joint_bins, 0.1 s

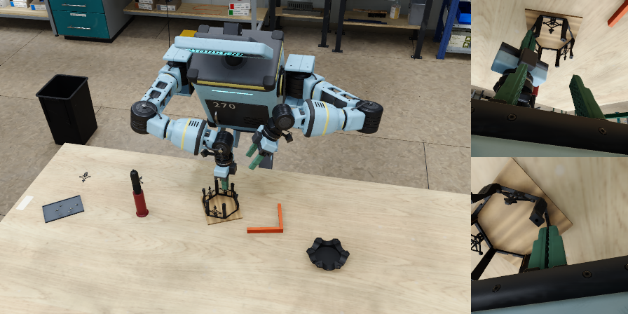R joints 119 9 -102 102 87 -78 6, 419 23 822, 0 0 -100, -100 5 0, 2. L joints 122 57 -81 128 -83 66 2, 438 131 985, 18 -50 -85, 94 34 -1, 60. Torso joints 370. Base. Camera 1743 414 2098, -75 -20 -64, -23 97 -3

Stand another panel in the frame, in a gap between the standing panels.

128 128 128 128 128 128 130 0 128 128 128 128 128 128 128 140 128 128 128 128
